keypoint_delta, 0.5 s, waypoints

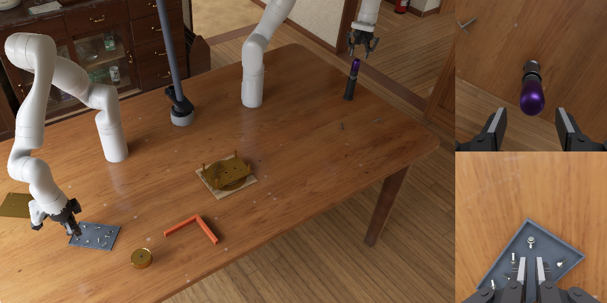R -492 1136 826, 15 99 8, -43 0 90, 9. L 566 956 1622, 0 100 0, -88 0 47, 52. Camera 1194, 0 69 72, 100 0 0

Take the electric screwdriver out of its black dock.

R500529501501499496497499504 L498555500505500497495500503
